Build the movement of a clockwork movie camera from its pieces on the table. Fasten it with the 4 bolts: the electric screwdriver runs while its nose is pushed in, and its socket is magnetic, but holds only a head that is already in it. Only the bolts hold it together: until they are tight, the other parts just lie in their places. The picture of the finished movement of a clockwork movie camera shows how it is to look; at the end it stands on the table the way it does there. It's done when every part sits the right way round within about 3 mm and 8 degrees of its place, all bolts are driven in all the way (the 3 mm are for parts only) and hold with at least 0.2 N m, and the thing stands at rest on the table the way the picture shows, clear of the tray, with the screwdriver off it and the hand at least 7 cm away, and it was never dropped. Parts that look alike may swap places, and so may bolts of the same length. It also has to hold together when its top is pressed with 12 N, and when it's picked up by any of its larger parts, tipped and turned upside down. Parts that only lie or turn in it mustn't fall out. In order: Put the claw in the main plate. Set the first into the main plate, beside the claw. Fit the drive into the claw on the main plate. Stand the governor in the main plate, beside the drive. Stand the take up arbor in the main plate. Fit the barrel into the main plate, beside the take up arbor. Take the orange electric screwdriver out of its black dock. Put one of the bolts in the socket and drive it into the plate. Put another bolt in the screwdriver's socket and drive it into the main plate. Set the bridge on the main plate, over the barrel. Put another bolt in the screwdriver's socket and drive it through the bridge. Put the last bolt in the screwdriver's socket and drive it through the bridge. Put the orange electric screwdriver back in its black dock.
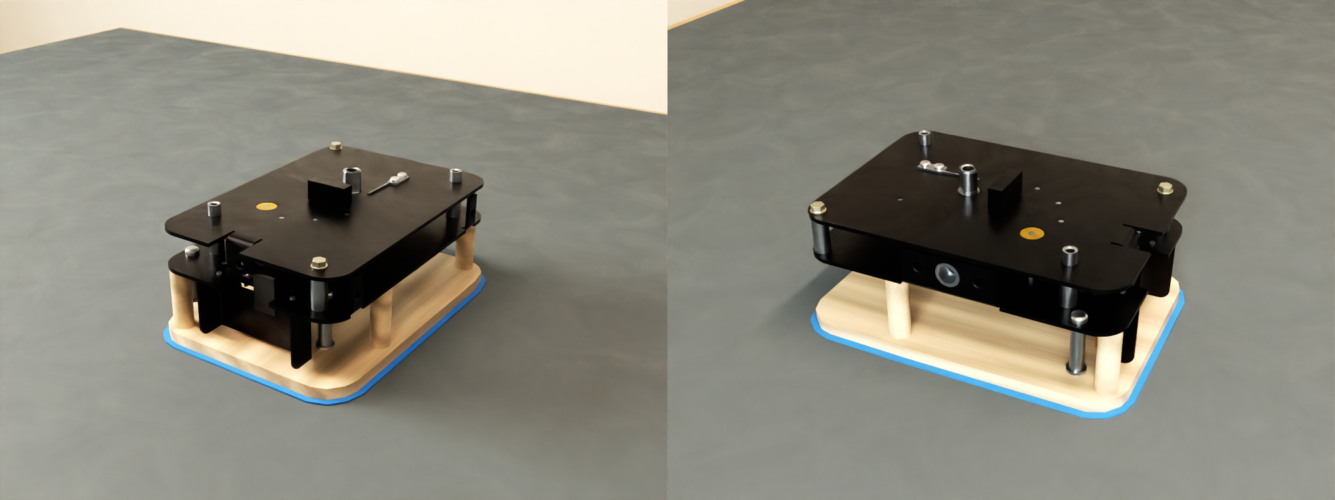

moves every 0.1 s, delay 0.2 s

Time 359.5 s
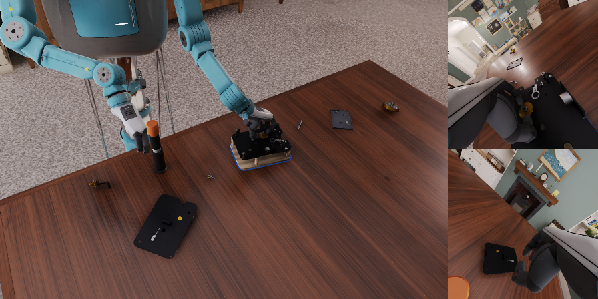C546 R444682428509599487548484414006t518532606i518563608m507543574e360624480 L537721483507599491413502451017t517476607i517433609m506455563e476651534

Lt499504499i499494499m500500506
Lm500500506
Li500499499m500500506
Lm500501505
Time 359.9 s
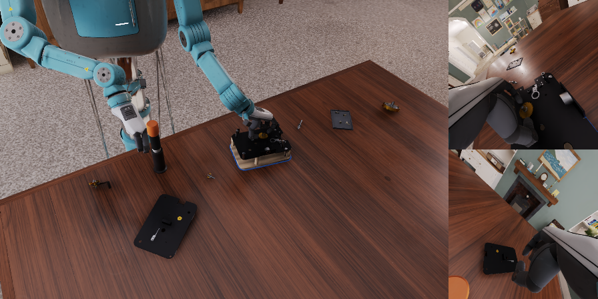C546 R444682428509599487548484414006t518532606i518563608m507543574e360624480 L537721483507599491413502451025t516481607i516426608m506456567e476651534

Lm500501504
Lm500500503
hold
hold
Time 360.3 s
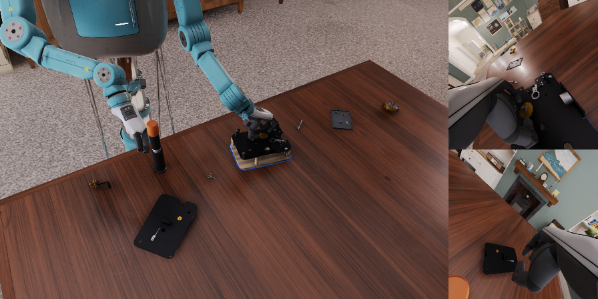C546 R444682428509599487548484414006t518532606i518563608m507543574e360624480 L537721483507599491413502451025t516481606i516426608m506456574e476651534

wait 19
L500496500
L500491500
L500486500
L500482500
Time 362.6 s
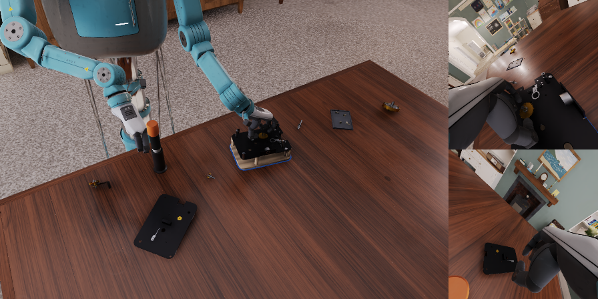C546 R444682428509599487548484414006t518532606i518563608m507543574e360624480 L537720483507599491413502451025t516481606i516426608m506456574e475651535

L500478500
L500475500
L500479500
L500486500
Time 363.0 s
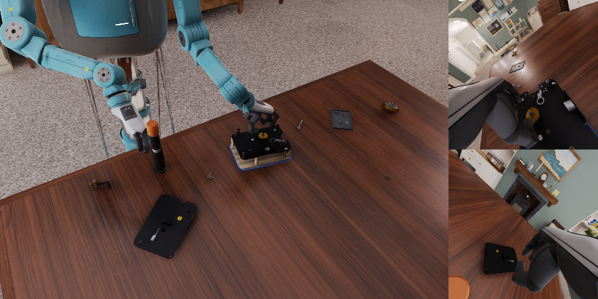C546 R444682428509599487548484414006t518532606i518563608m507543574e360624480 L537711483507599491413502451025t516481606i516426608m506456574e474652537

L500494500
hold
L500500500
hold
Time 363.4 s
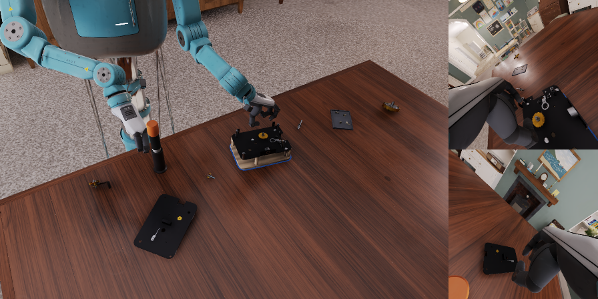C546 R444682428509599487548484414006t518532606i518563608m507543574e360624480 L537706483507599491413502451025t516481606i516426608m506456574e474652537

Le492500494
hold
hold
hold
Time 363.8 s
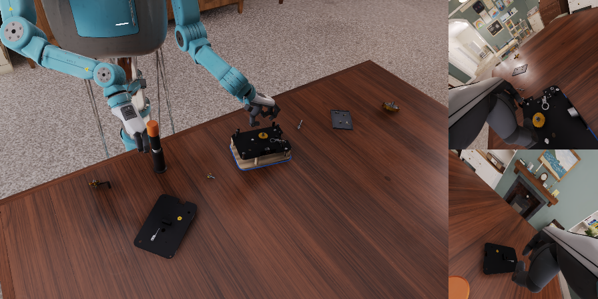C546 R444682428509599487548484414006t518532606i518563608m507543574e360624480 L537706483507599491413502451025t516481606i516426608m506456574e472652536

hold
hold
hold
hold
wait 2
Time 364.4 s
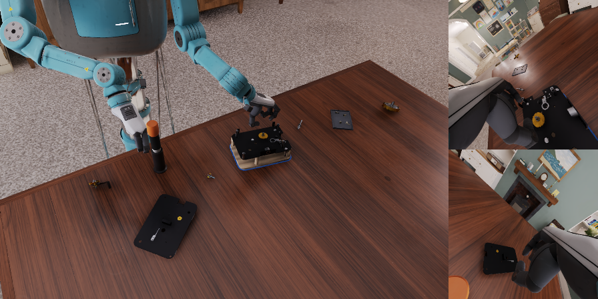C546 R444682428509599487548484414006t518532606i518563608m507543574e360624480 L537706483507599491413502451025t516481606i516426608m506456574e472652536

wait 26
R499500500t500498500i500502500
R494502503498498501500
R487504506497496503500i500501500
R477506509495493505500
R470507511492490506500
R465509514491488507500
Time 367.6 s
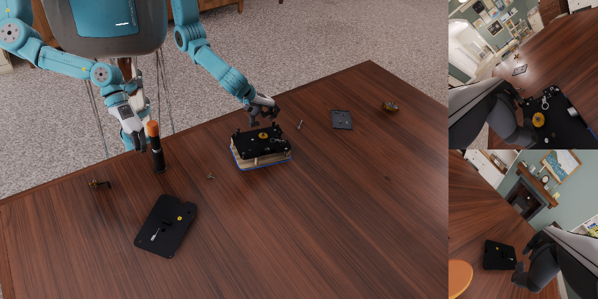C546 R438684430506598482554482418009t518530606i518565608m507543574e353626480 L537706483507599491413502451025t516481606i516426608m506456574e472652536

R462509516491487508500
R461510516491487509500e459499502
R462510516491487509500
R463509515491488508500
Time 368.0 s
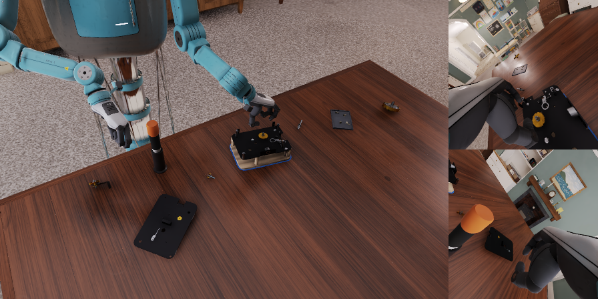C546 R421687436499595469571479433009t518530606i518564608m507543574e335628481 L537706483507599491413502451025t516481606i516426608m506456574e472652536

R463510515491488508500
R461511515491487508500e464495509
R461511516490487508500
R461511515490488508500
